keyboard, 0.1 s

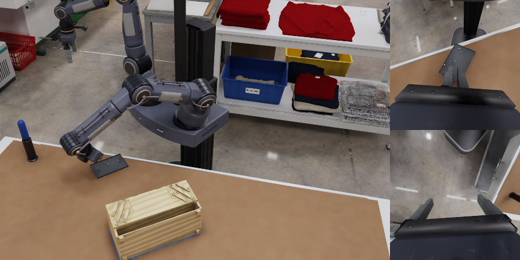R -593 875 1709, 0 100 0, 7 0 -100, 110. L -388 1077 1192, 21 78 59, 83 18 -53, 10. Base. Camera 1186, 1 62 79, 100 -2 0

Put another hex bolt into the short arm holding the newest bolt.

L> a4 f15 w8 q1 l3
